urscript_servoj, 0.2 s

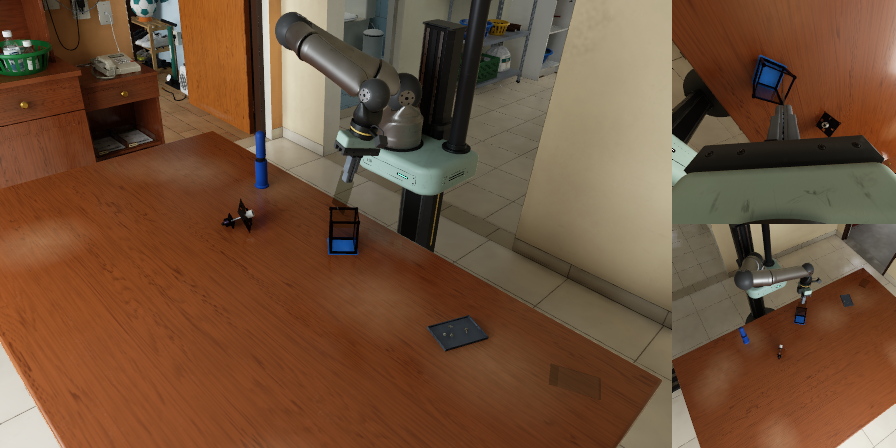R joints 36 62 94 128 104 -84 13, 410 153 217, 18 -14 -97, 96 -20 21, 0. Torso joints 536. Base. Camera 1293 1028 848, -59 -61 -53, -73 68 4
servoj([0.6360, 1.0773, 1.6330, 2.2329, 1.8195, -1.4616, 0.2350])
rq_move(255)
set_torso([0.536])
set_base([0.000, 0.000, 0.0000])

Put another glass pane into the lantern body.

servoj([0.6171, 1.0744, 1.6307, 2.2322, 1.8474, -1.4658, 0.2515])
